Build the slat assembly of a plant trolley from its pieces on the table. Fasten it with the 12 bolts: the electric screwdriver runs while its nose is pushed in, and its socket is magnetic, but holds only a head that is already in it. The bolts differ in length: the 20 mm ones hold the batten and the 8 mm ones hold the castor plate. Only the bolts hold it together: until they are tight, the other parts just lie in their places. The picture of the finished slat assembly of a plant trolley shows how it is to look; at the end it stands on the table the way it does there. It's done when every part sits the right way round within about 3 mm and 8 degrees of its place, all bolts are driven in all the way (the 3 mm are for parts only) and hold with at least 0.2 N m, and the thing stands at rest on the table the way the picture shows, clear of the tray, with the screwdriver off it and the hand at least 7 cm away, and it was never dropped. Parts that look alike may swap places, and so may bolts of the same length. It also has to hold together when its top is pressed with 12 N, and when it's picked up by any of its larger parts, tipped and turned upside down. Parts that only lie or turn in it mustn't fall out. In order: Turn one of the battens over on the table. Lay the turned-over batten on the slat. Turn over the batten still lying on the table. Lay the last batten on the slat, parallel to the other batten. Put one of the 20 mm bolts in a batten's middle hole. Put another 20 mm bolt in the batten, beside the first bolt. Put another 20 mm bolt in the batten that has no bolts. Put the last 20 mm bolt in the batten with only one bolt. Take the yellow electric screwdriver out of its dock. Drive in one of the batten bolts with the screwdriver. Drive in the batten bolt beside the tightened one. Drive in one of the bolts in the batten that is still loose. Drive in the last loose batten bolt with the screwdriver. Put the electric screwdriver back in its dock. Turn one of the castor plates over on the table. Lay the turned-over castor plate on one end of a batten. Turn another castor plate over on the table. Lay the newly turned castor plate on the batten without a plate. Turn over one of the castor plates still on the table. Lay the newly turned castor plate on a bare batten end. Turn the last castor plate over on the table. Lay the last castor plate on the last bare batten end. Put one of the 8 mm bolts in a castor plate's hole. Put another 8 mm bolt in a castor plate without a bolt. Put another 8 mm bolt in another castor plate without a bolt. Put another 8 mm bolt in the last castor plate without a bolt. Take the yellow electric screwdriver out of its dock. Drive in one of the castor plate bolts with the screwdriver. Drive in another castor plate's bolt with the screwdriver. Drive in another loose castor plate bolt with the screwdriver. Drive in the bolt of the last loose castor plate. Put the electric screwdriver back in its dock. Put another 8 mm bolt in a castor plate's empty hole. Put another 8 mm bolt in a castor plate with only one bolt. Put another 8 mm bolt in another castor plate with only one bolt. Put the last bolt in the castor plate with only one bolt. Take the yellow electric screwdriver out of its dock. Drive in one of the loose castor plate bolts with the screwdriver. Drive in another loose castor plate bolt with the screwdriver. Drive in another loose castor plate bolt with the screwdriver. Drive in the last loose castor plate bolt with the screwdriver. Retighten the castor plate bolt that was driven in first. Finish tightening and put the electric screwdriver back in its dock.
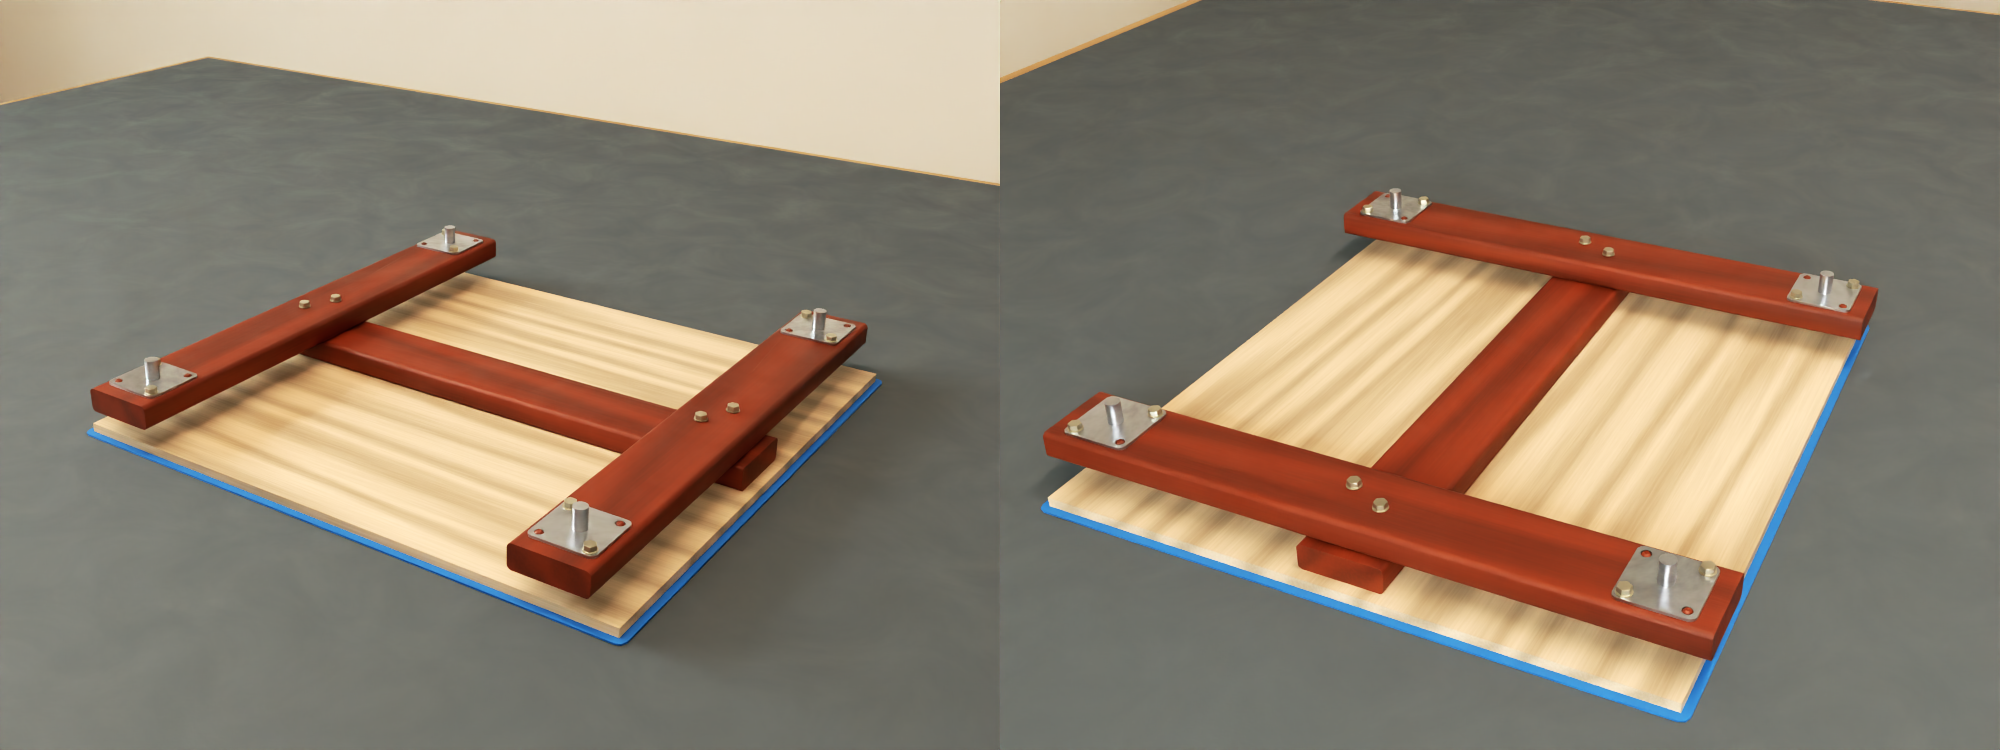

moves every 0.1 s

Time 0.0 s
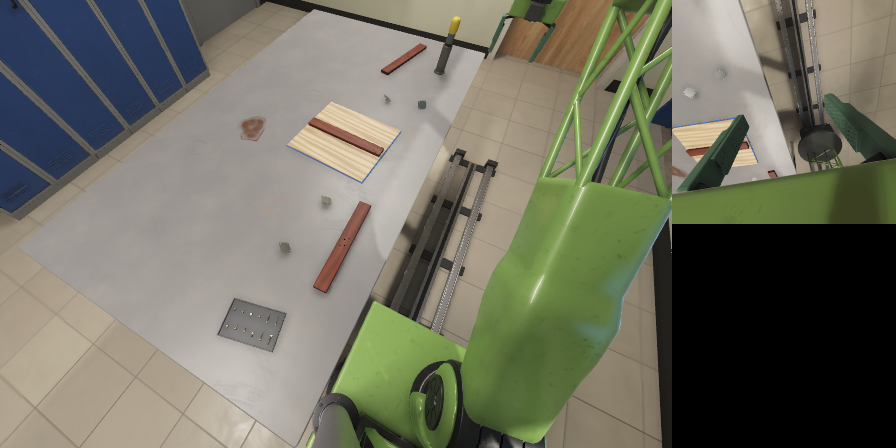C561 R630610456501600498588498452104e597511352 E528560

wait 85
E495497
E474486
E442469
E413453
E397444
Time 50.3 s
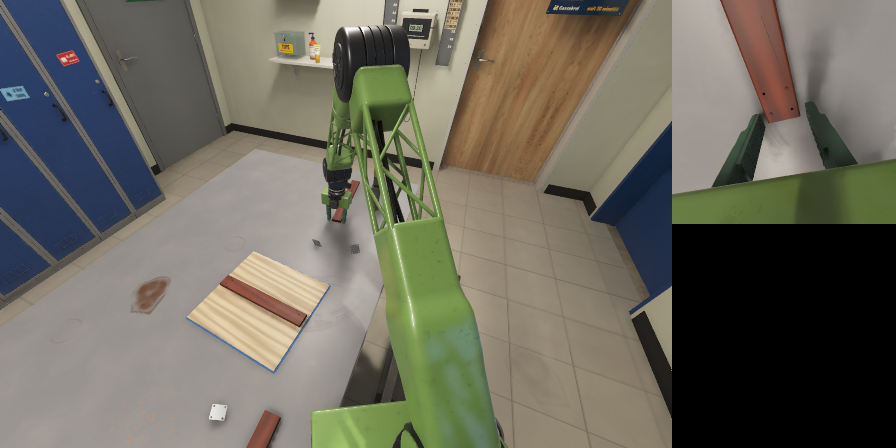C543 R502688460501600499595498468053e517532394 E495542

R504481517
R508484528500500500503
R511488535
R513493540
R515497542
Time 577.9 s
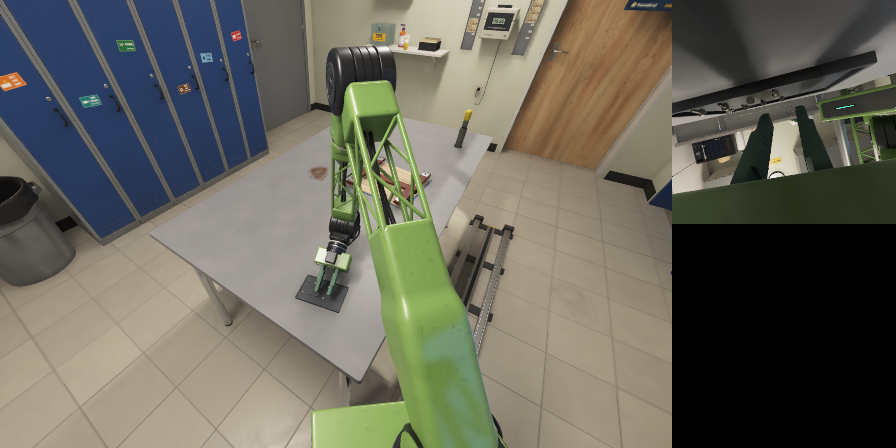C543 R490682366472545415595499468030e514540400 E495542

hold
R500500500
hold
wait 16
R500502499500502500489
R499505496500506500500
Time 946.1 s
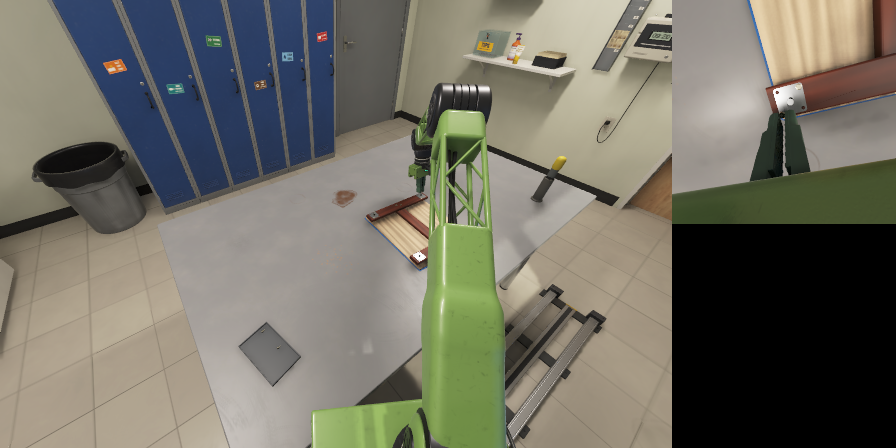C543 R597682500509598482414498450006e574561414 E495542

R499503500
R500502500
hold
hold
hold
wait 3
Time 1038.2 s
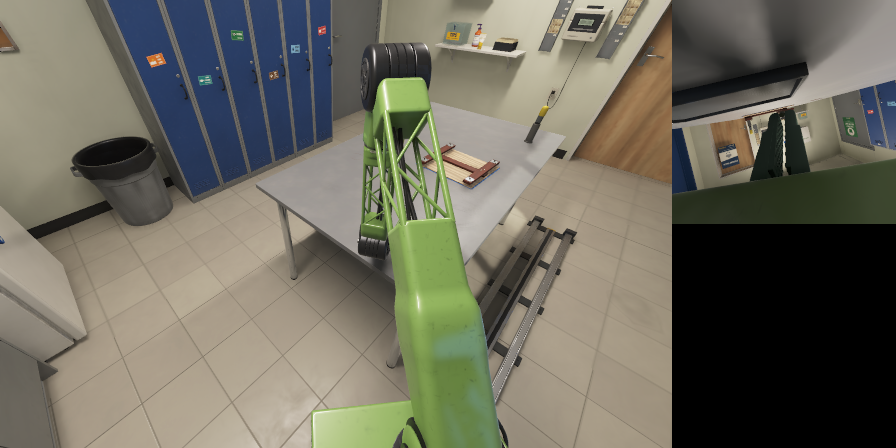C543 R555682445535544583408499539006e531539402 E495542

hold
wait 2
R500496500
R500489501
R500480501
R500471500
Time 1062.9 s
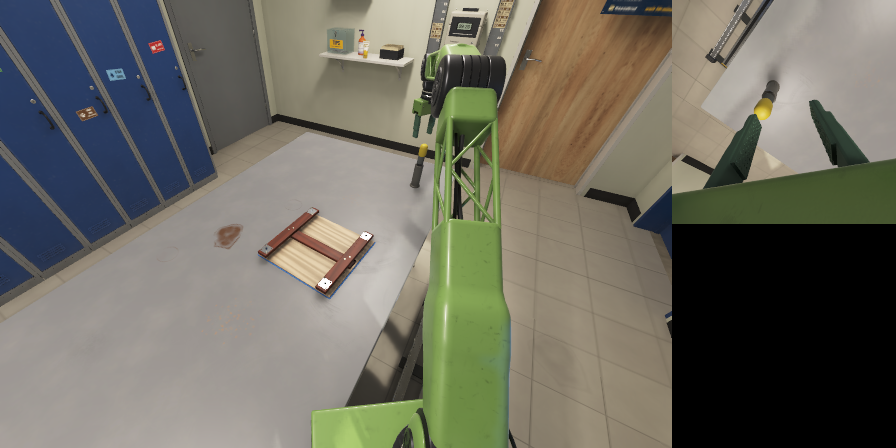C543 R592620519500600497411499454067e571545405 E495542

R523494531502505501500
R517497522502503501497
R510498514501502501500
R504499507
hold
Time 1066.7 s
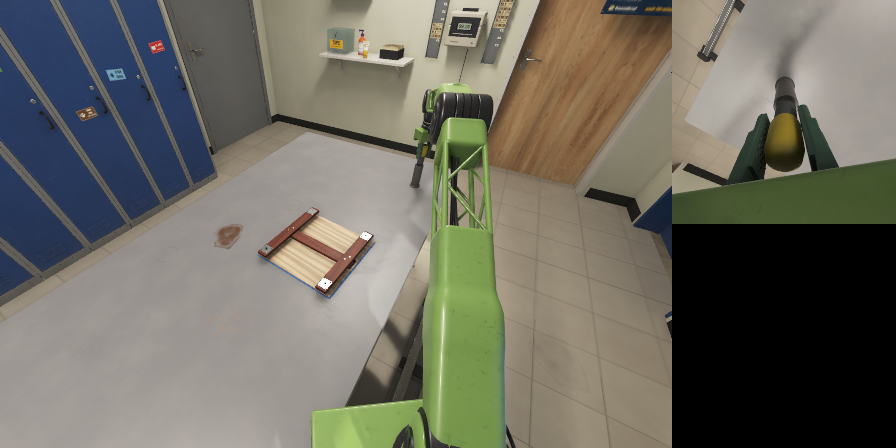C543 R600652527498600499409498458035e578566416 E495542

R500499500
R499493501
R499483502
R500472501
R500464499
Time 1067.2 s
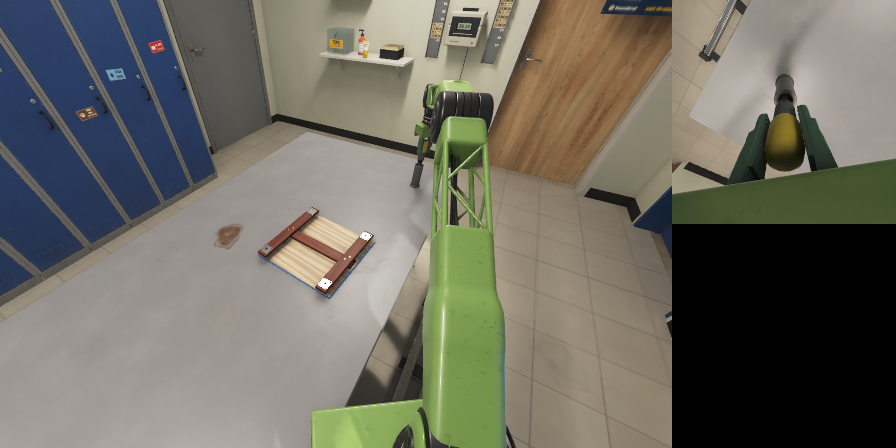C543 R599648527498600499409498458034e578565415 E495542

R500460499
R500460500
R500462501
R500464501
R500471501
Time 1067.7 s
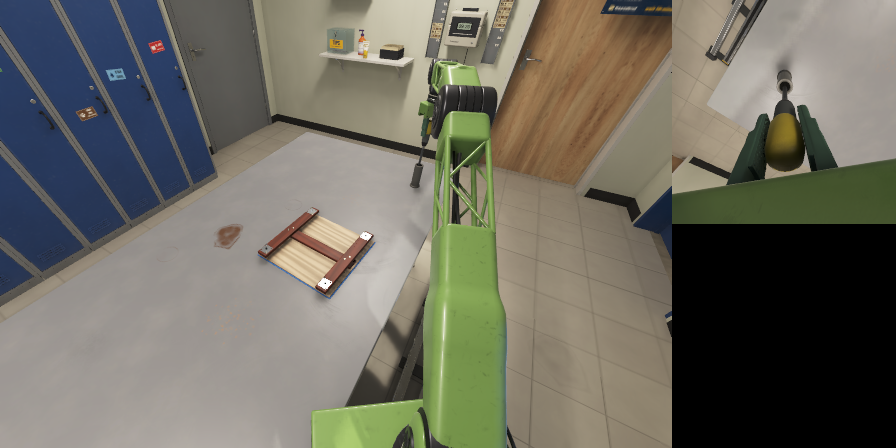C543 R599624527498600499409498458034e577561414 E495542

R500480500
R500490500
hold
hold
hold
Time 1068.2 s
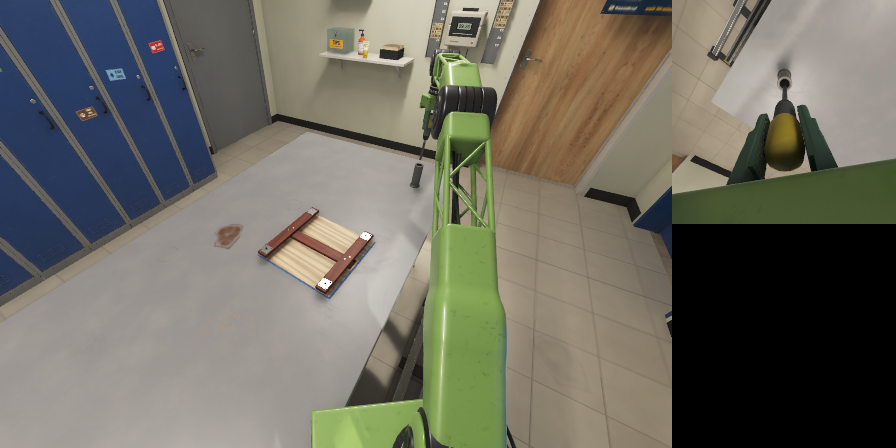C543 R599619527498600499409498458034e577562414 E495542

hold
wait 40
R498499498
R494500492500499500500
R488500485500498499500
R481500476500496499500
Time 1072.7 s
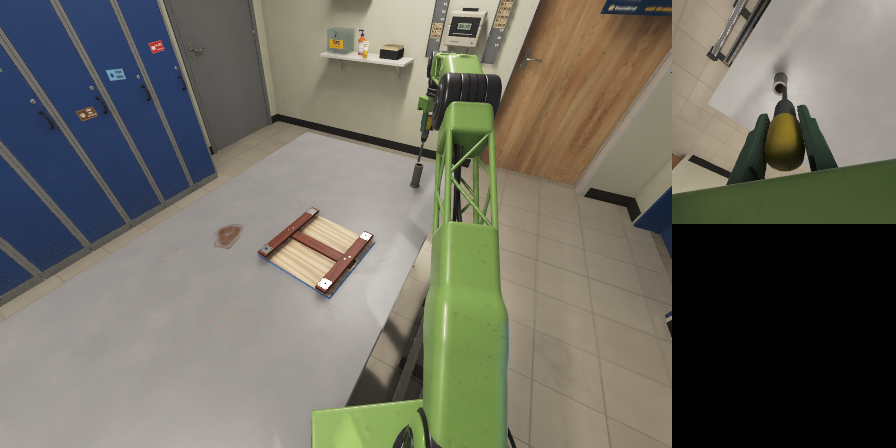C543 R597620524498600499410498456034e575554410 E495542

R476501469500494500500
R473501464500494500500
R471503462499494500500
R470505461499493500500
R471505461499494500500
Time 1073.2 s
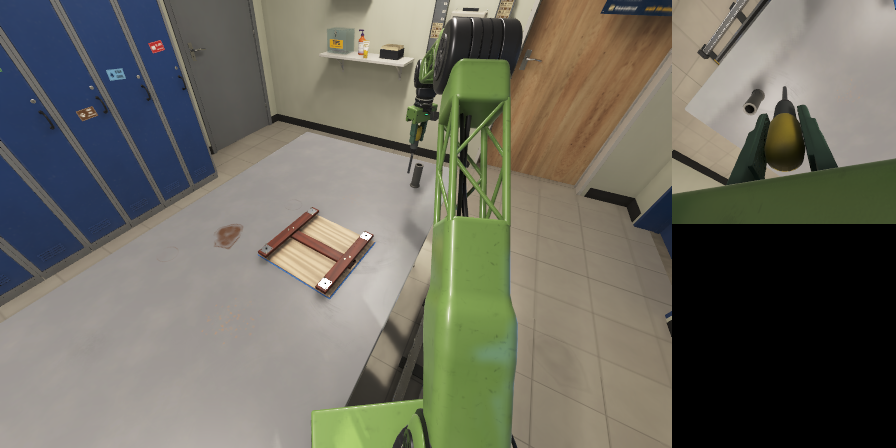C543 R580623502499600499417499445034e566529394 E495542

R470505462499494500500
R470506462499493500500
R471507462499494500500
R471507462499494500500
R471508463499493499500
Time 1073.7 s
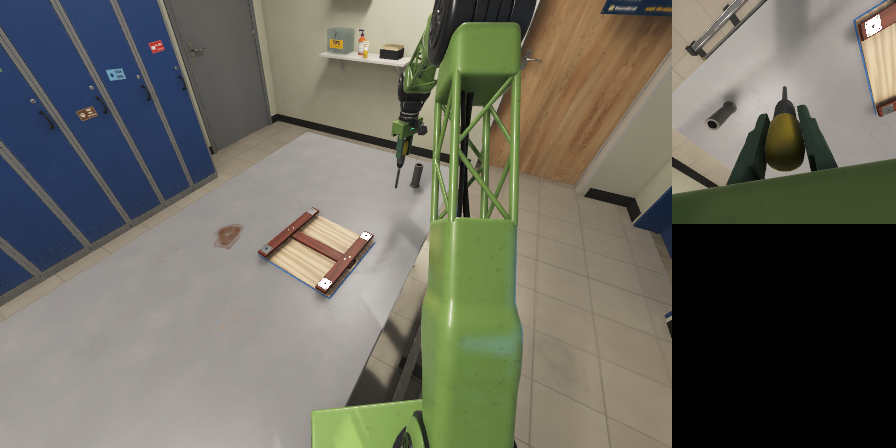C543 R565627483500600498423498436034e557513380 E495542

R471508462500494500500
R470507461500494500500
R471507461499494500500
R470509462499494500500
R471511463499494500500
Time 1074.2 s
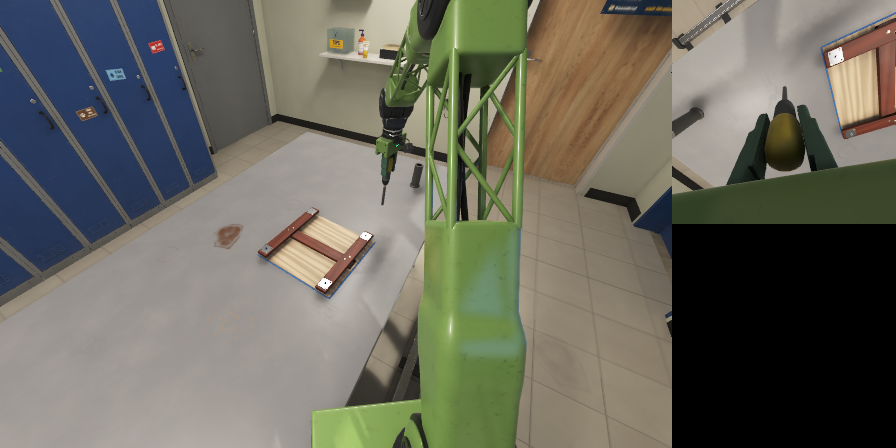C543 R549632461501600497432499427034e547503368 E495542

R472511463499493500500
R473512464499493500500
R474512467499494500500
R475511470499495500500
R482508477499497500500
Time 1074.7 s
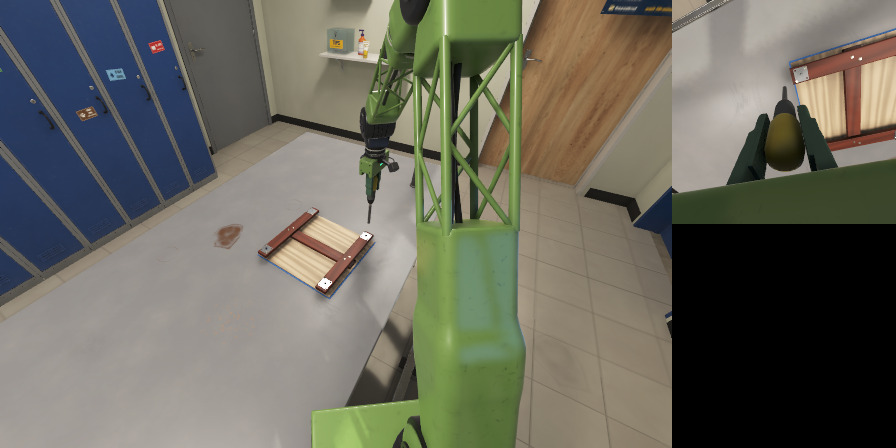C543 R534640442502600497441498419034e539497361 E495542

R489505485500498500500
R495502493
hold
hold
hold
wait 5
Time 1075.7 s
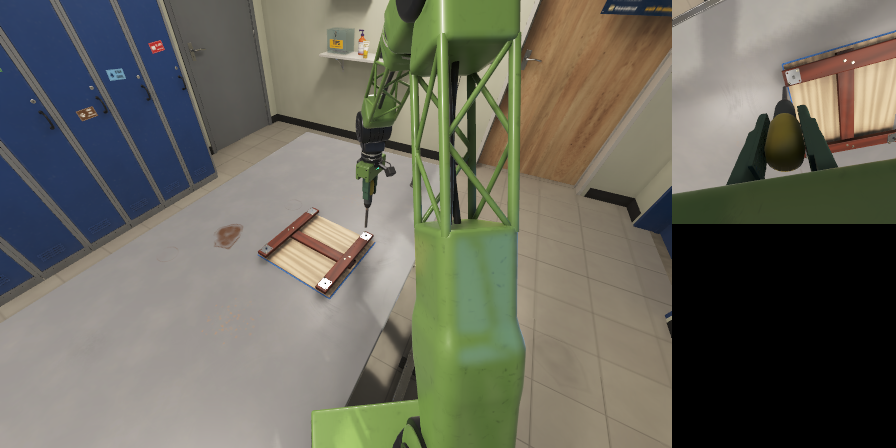C543 R531641438502600497442498418034e537496359 E495542

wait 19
R500498500499500500500
R502495503497500501500
R503492507495500503500
R506496511492500505500
R508501514490500506500
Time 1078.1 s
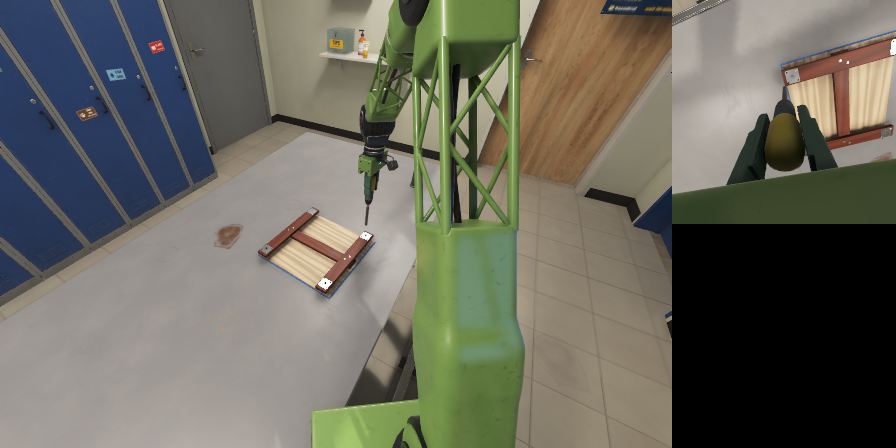C543 R532639441499600491442492419034e540499363 E495542

R507507512491500505500
R504507507494500503500
R501504503
hold
R500499500
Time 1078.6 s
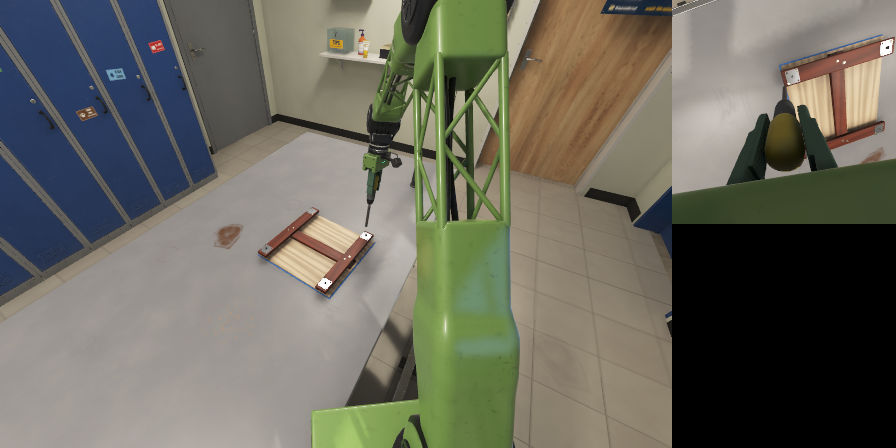C543 R534642445493598479443479420034e542504370 E495542

hold
hold
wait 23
R499500498499500500500
R498501496497500500500
R498502495496500500500
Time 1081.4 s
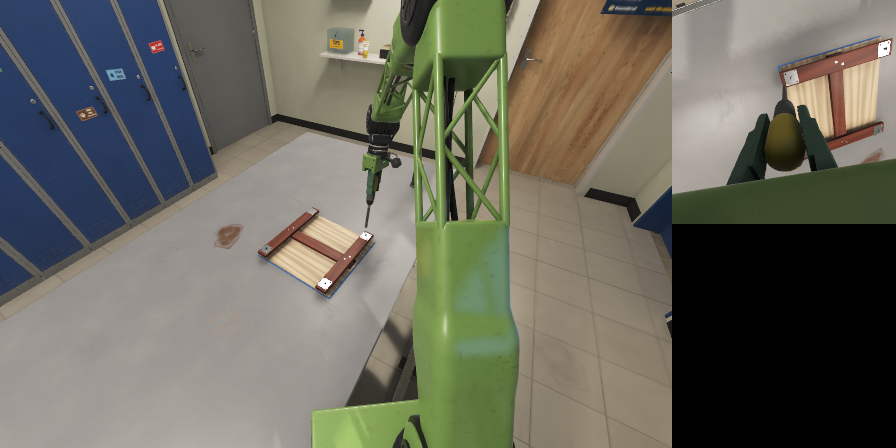C543 R534642444493597477443477421034e542505371 E495542

R498502497
R498502498
R499503498
hold
hold
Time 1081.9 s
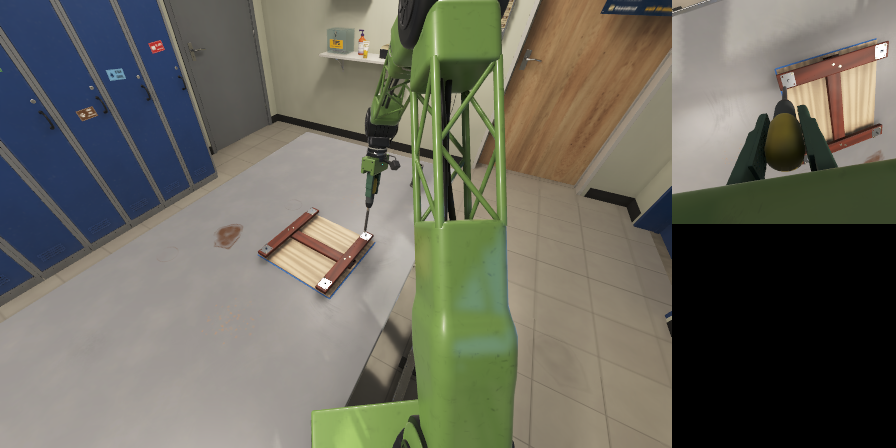C543 R533644443493597475443476421034e542506372 E495542

R500499500
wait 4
R500500500
R500501499
R500502499
R500503499
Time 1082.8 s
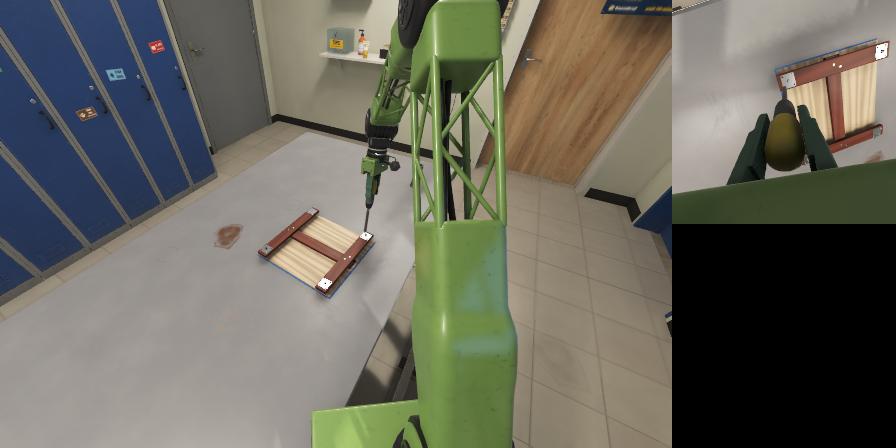C543 R533645443493597475443476421034e542506372 E495542

R499503499
R499503499
R500503500
R500502499
R500503499
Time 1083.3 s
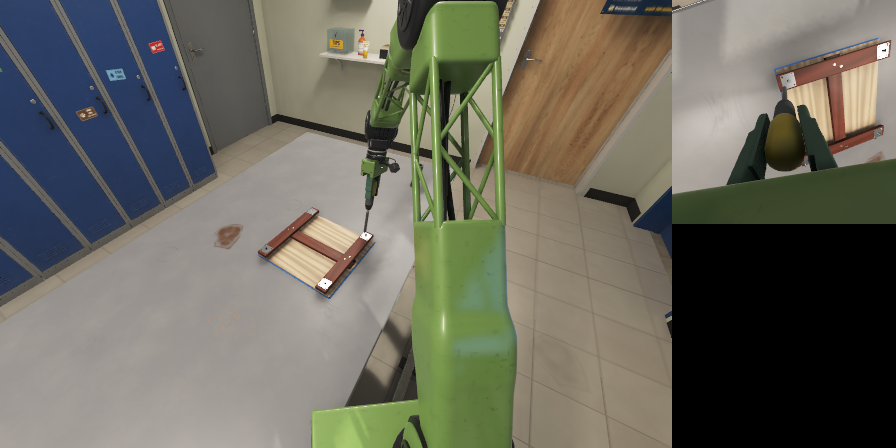C543 R533646443493597475443476421034e541506373 E495542

hold
hold
R500503499
hold
hold
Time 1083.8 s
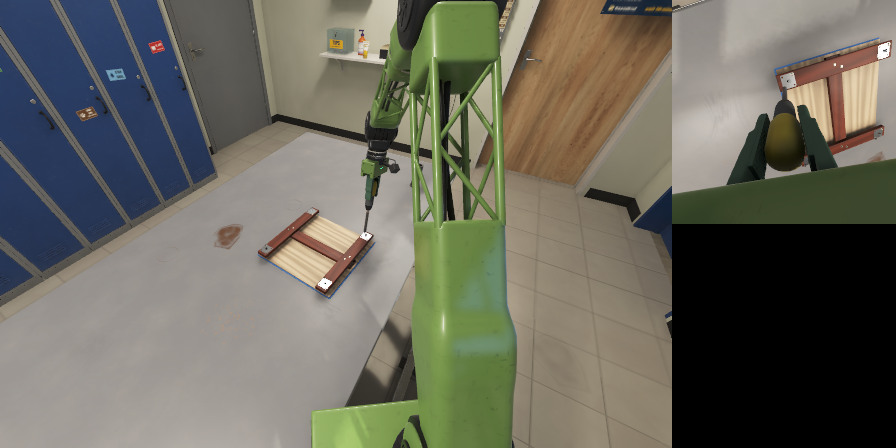C543 R533646442493597476443476421034e541506373 E495542

hold
hold
hold
hold
R499502499
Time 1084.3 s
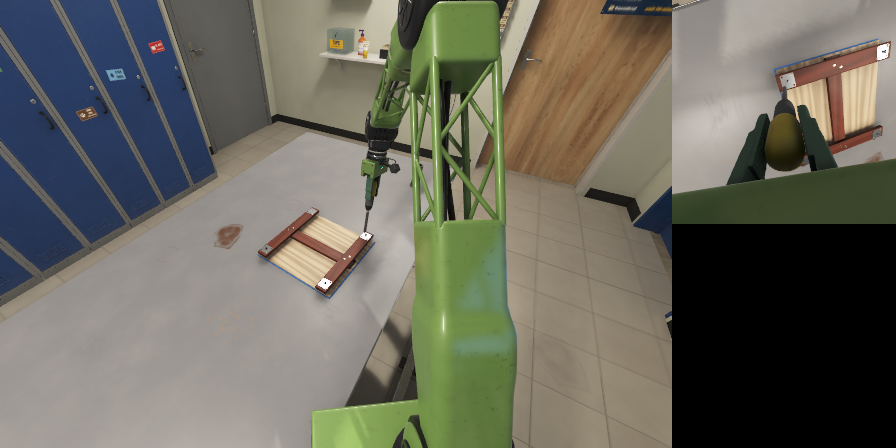C543 R533646442493597475444475421034e542506373 E495542

R499502498502500498500
R499501497503500498500
R499500497503500498500
R499501497503500498500
R498501496504500498500
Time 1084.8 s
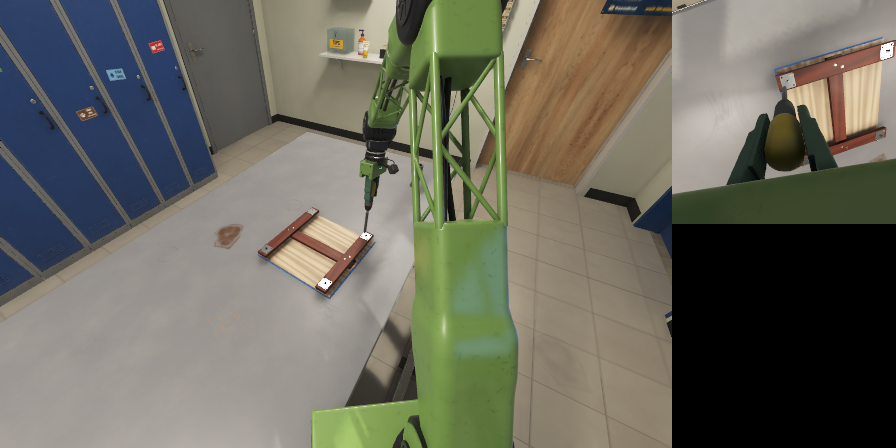C543 R532645441495598479443480420034e540504370 E495542

R499500496503500498500
R499501497503500498500
R499501497503500499500
R499501496503500498500
R499501496503500498500
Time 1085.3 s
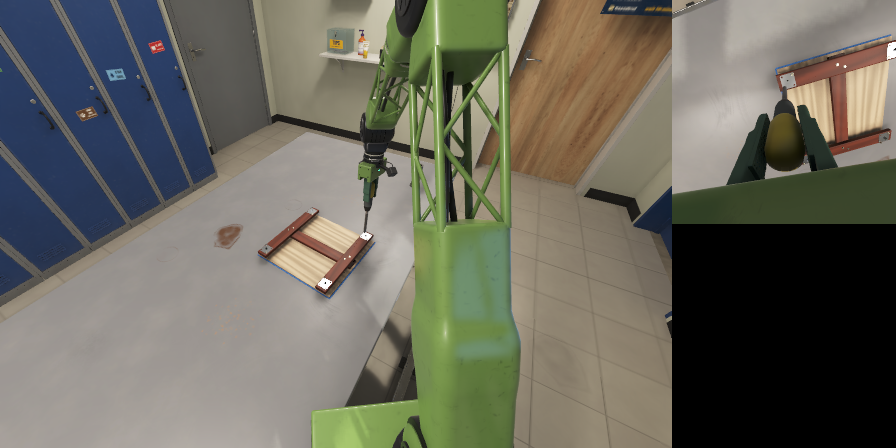C543 R531645439497599485443486419034e539501366 E495542

R499502496503500498500
R500502496503500498500
R499501497503500498500
R499501497503500498500
R499502496503500498500
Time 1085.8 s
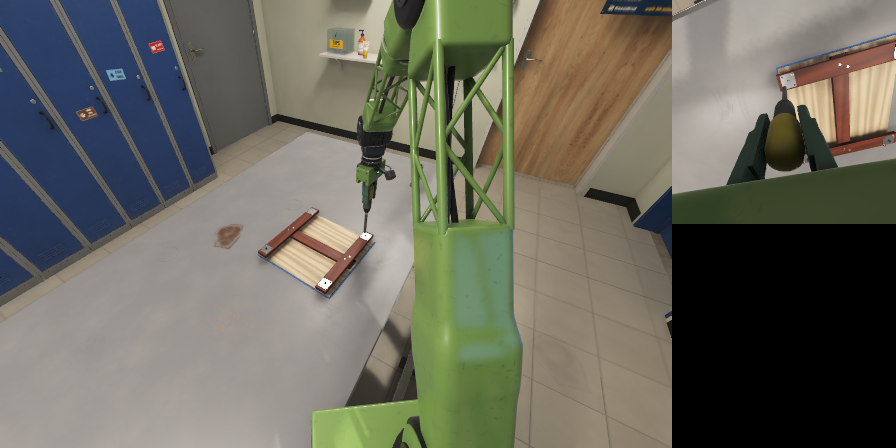C543 R530645437500600491443493418034e538498362 E495542

R499502496503500498500
R499502496503500498500
hold
R500502499
hold
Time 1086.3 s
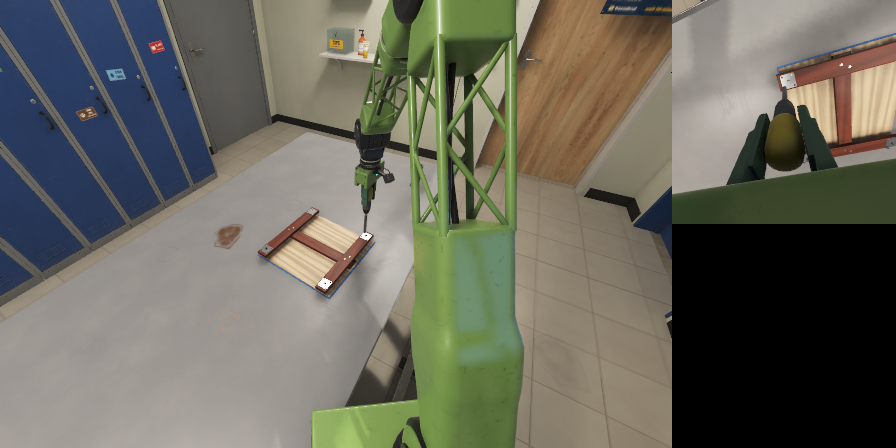C543 R529645435502600496442498418034e537497360 E495542

hold
hold
hold
hold
hold
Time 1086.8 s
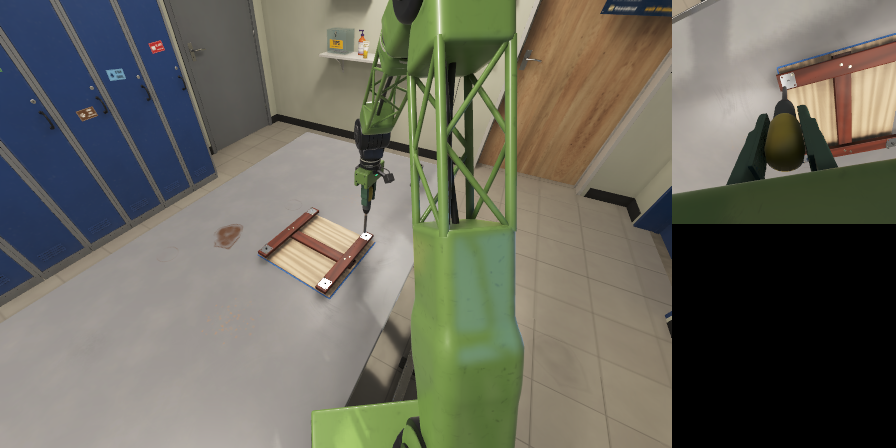C543 R529645435502600496442498418034e537497360 E495542

hold
hold
R501503499
hold
R501503500
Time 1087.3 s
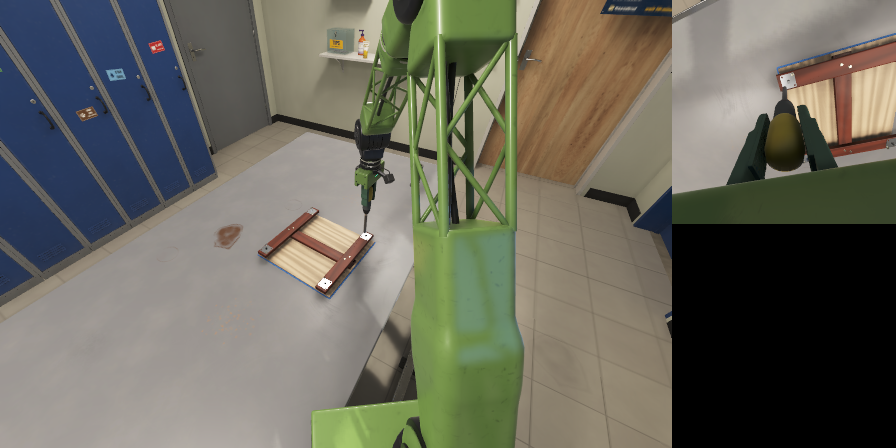C543 R530645435502600496442498418034e537497360 E495542

R501503500
R501504499
hold
hold
R501504500
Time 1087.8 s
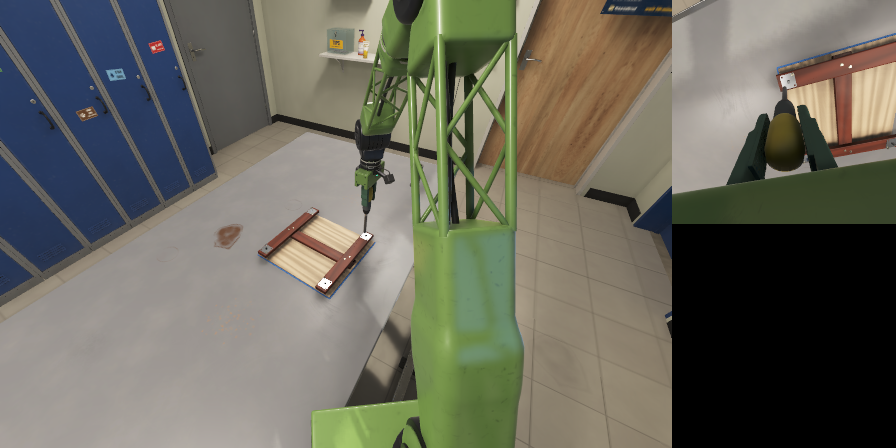C543 R530645435502600496442498418034e537497360 E495542

hold
hold
hold
R501504499
hold
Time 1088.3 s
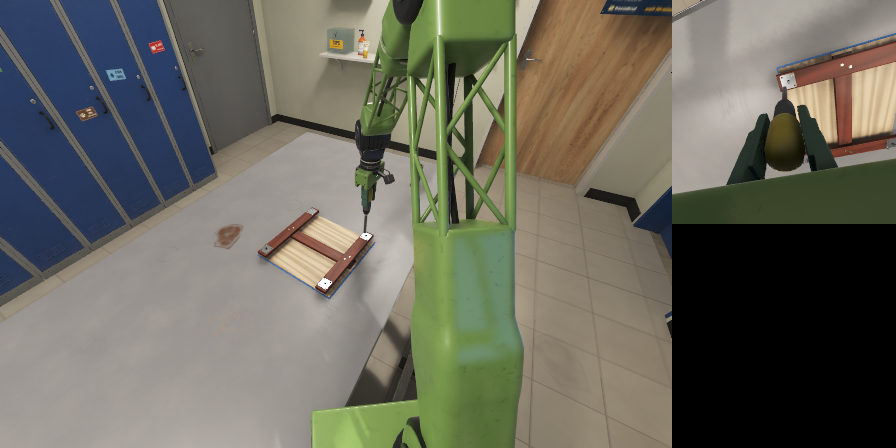C543 R530646435501600496442498418034e537497360 E495542

hold
R501504500
hold
hold
hold
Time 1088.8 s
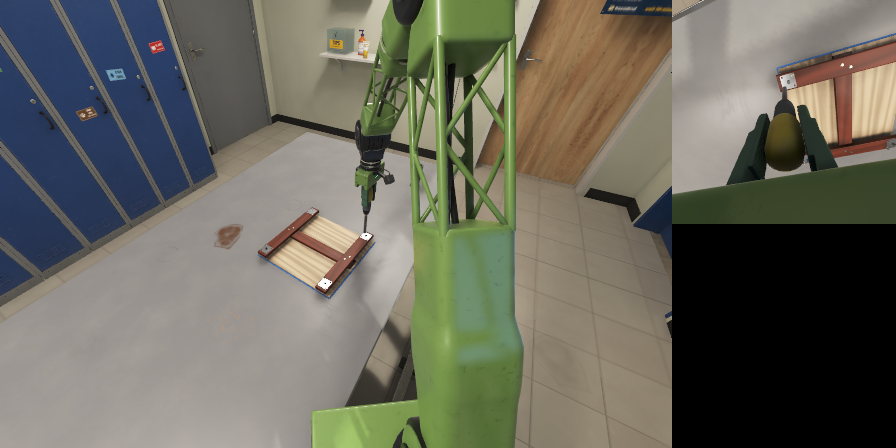C543 R530646435501600496442498418034e537497360 E495542

hold
R501504499
hold
hold
hold
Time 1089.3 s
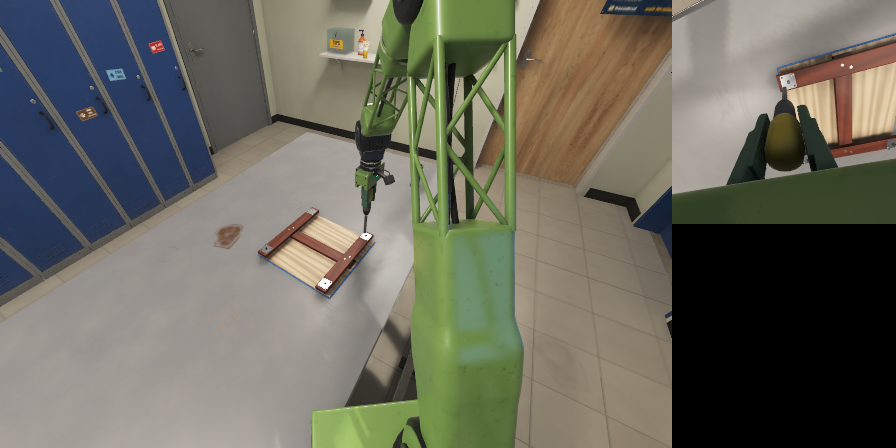C543 R530646435501600496443498418034e537497360 E495542

hold
hold
R501504500
hold
hold
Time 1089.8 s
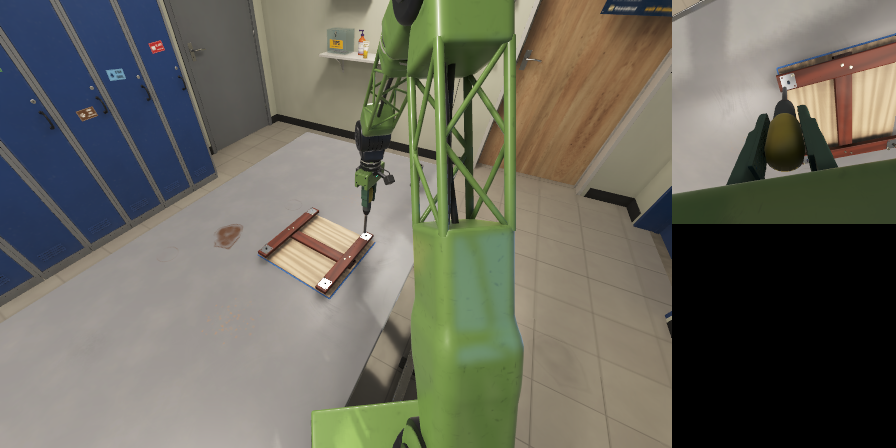C543 R530646435501600496442498418034e537497361 E495542

R501504500500500499500
hold
hold
hold
hold
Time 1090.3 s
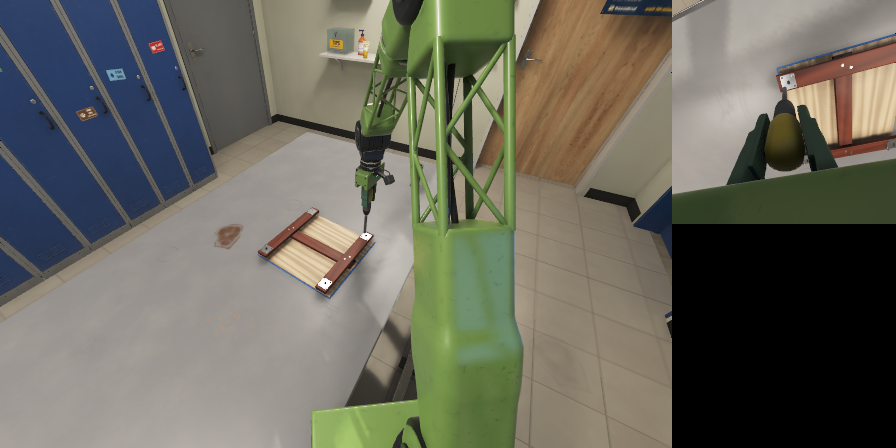C543 R530646435501600496443498418034e537497361 E495542

hold
hold
hold
hold
hold
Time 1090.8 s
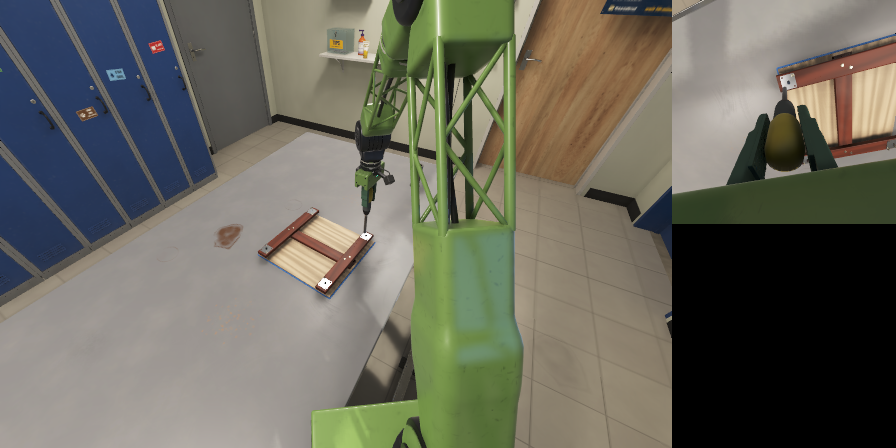C543 R530646435501600496443498418034e537497361 E495542

hold
hold
hold
hold
hold
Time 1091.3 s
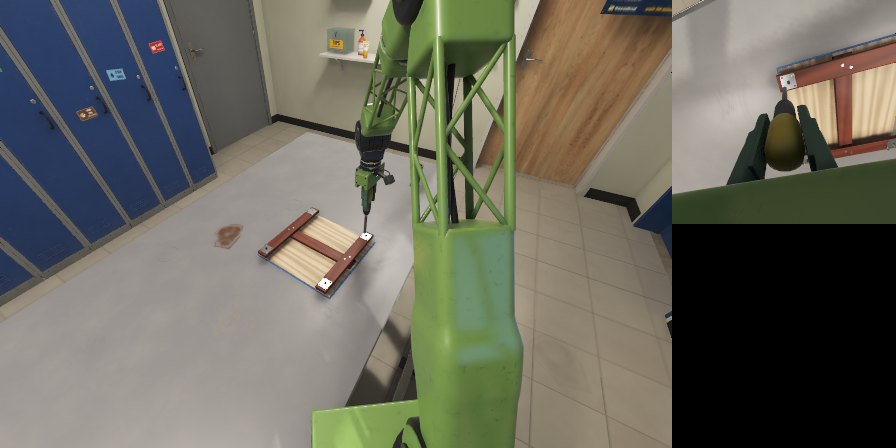C543 R530646435501600496443498418034e537497361 E495542

hold
hold
hold
hold
hold
